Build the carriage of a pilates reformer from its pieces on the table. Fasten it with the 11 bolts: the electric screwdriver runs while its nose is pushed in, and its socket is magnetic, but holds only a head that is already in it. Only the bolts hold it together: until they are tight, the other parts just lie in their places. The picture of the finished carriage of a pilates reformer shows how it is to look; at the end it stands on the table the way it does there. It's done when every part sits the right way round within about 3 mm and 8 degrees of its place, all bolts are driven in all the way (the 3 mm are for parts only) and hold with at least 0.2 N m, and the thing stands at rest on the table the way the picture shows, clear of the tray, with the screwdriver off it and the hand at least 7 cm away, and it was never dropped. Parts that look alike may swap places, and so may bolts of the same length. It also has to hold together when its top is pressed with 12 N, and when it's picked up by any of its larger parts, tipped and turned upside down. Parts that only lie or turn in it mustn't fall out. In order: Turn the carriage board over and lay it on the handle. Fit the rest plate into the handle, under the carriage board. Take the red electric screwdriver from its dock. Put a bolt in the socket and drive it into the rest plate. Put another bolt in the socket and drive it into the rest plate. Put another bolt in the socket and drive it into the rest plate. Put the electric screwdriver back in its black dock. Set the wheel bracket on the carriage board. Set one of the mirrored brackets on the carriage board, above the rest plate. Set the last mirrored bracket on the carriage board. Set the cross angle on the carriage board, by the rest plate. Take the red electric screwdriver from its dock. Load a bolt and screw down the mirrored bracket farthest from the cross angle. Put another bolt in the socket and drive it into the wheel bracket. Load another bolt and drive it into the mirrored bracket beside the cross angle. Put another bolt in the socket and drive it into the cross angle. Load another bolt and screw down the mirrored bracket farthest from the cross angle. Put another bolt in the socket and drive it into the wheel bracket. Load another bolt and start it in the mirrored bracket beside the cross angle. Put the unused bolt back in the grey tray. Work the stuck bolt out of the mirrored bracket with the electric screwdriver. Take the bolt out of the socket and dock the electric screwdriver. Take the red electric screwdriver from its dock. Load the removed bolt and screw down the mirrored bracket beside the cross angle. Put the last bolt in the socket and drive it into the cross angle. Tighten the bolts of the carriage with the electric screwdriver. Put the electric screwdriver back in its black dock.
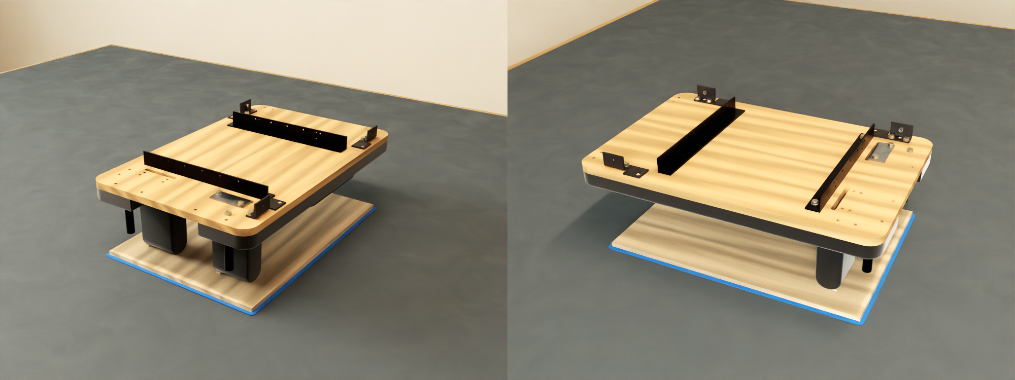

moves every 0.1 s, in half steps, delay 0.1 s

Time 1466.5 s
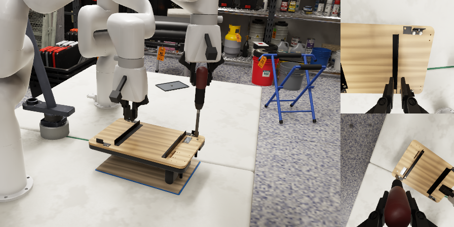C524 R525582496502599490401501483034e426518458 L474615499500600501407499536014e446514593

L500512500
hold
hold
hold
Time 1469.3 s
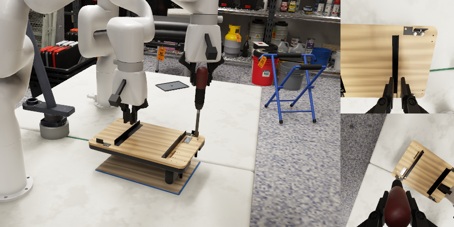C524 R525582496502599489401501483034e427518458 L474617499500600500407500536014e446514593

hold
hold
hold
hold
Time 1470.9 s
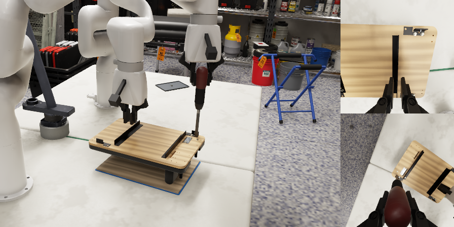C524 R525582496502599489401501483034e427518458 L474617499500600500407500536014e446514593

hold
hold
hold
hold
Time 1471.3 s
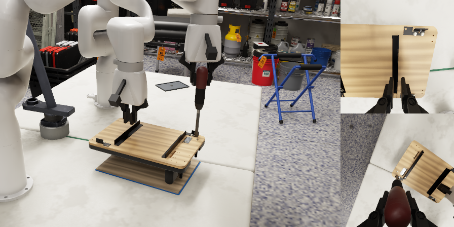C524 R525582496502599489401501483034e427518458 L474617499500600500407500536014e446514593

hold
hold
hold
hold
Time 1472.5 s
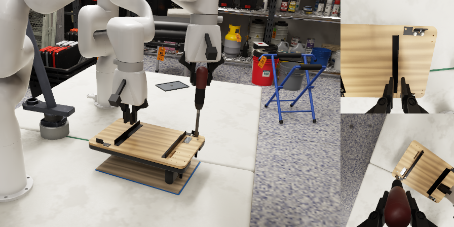C524 R525582496502599489401501483034e427518458 L474617499500600500407500536014e446514593

hold
hold
hold
hold
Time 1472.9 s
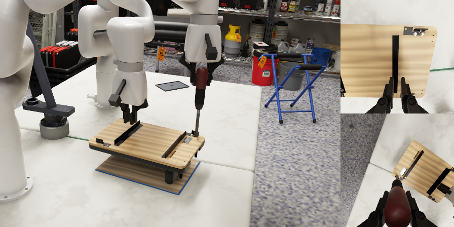C524 R525582496502599490401501483034e427518458 L474617499500600500407500536014e446514593

hold
hold
L500502500
L502506501
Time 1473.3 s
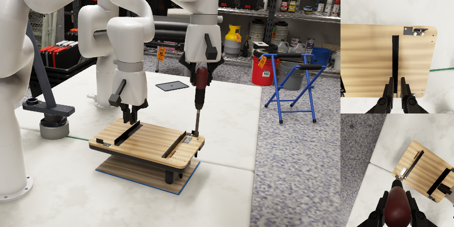C524 R525582496502599490401501483034e426518458 L474617499500600500407500536014e446514593

L502512504
L503520506500502500500
L502524508500504500500
L502526508
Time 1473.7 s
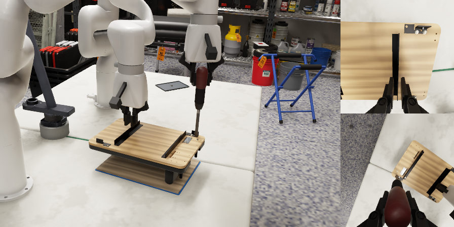C524 R525582496502599489401501483034e427518458 L474620500500600500407500537014e447514592

L502522504
L501516503
L500508500
L500504500
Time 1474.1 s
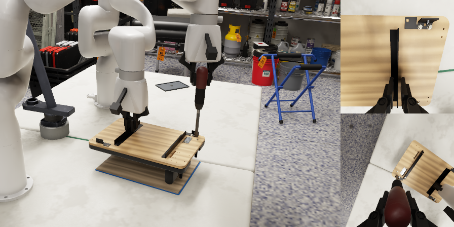C524 R525582496502599489401500483033e427518458 L474624501500600500407500537014e448515591

hold
hold
L500500500500500500486
hold
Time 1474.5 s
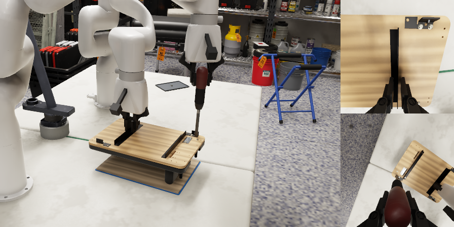C524 R525582496502599490401501483034e427518458 L474624501500600500407500537014e448515591

hold
hold
hold
hold
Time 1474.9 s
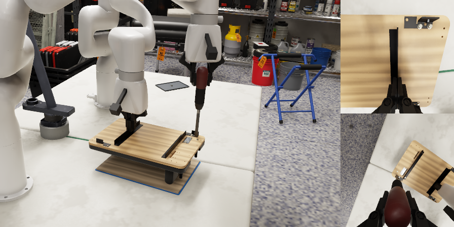C524 R525582496503599489401501483034e426518458 L474624501500600500407500538002e448515591

L500498500500500500500
hold
hold
hold
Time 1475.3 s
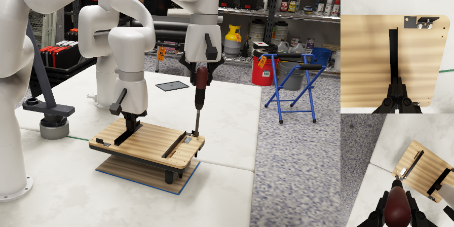C524 R525582496503599489401501483034e427518458 L474624501500600500407500538001e448515591

hold
hold
hold
hold
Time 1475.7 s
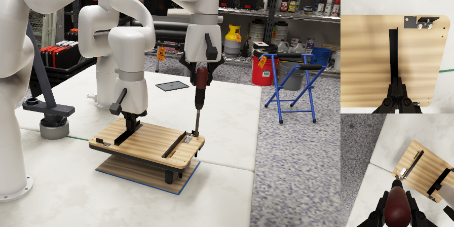C524 R525582496502599490401500483034e427518458 L474624501500600500407500538001e448515591

hold
hold
hold
hold
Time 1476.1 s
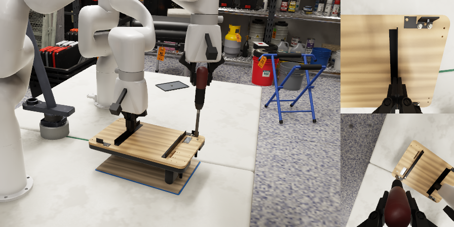C524 R525582496502599490401500483034e427518458 L474624501500600500407500538001e448515591

hold
hold
R496502502497500498500
R494502503498500496500
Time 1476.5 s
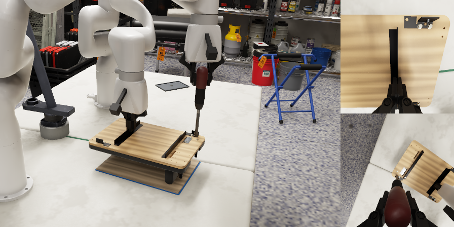C524 R525582496502599489401501483034e426518458 L474624501500600500407500538001e448515591

R490500506499500495500
R489500507499500495500
R490500510496500495500
R490502513494500494500
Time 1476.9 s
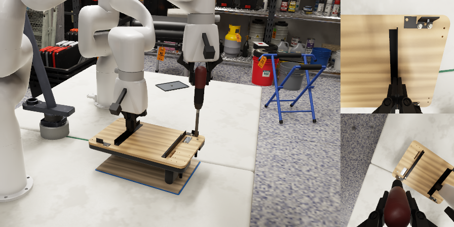C524 R523582497506599488401504483034e424517458 L474624501500600500407500538001e448515591

R490502513493500496500
R489504515493500496500
hold
L503502499
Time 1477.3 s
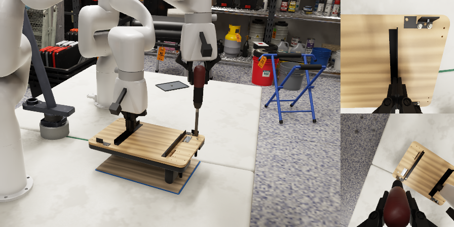C524 R523581497508599485401505484034e423517458 L474624501500600501407500538001e448515591

L503498499
hold
hold
hold
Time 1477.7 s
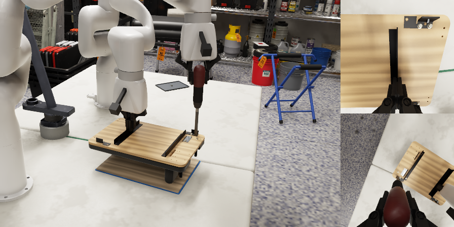C524 R523581498508599485401505484034e423517459 L474624501500600501407500537001e448515591

hold
hold
hold
hold
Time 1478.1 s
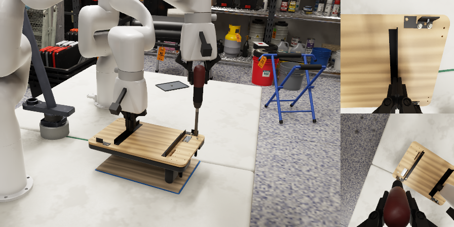C524 R523581497508599486401505484034e423517458 L474624501500600501407499537001e448515591

hold
hold
R494504510
R495504513494500499500
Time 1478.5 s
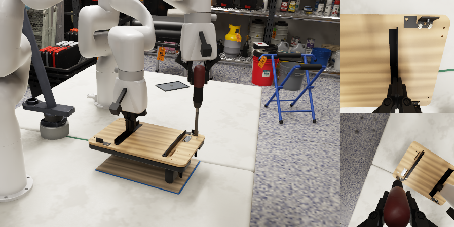C524 R523581498508599485401505484034e423517459 L474624501500600501407500537001e448515591

R496504516491498500500
R495504518491498500500
R496506519492500502500
R497504521492498502500
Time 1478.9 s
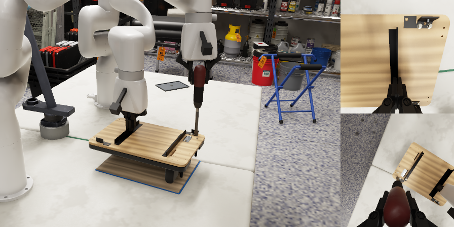C524 R524581499507598482401504484034e426518460 L474624501500600501407500536001e448515591

R496506519494498503500
R498504520494498506500
R497504517
R497504514497498505500
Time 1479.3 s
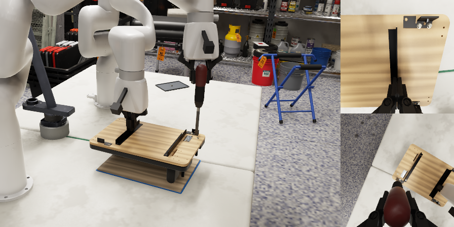C524 R525582500505597478401502484034e429520461 L474623501500600501407499536002e448515591

hold
hold
hold
hold
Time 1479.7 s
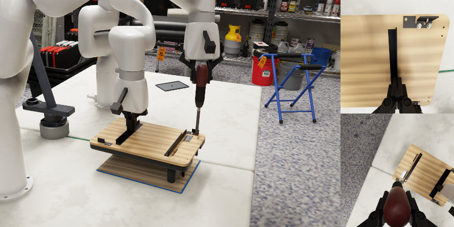C524 R525582500505597478401501484034e429520461 L474623501500600501407500536002e448515591

hold
hold
hold
hold
